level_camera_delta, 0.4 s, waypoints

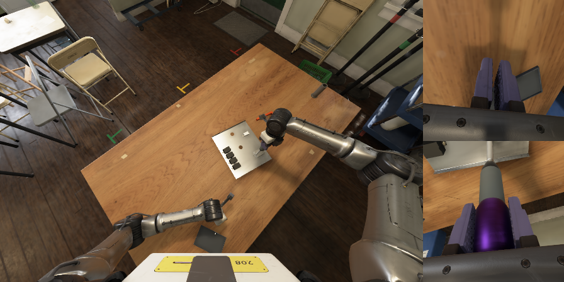R 276 645 234, 10 97 -20, 88 1 47, 36. L 40 815 -88, 20 96 -18, 53 -26 -81, 7. Base. Head 0 69. Camera 884, 0 93 36, 100 0 0

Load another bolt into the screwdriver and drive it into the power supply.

R500499501500500499464 L497511408526550511501 B500500500
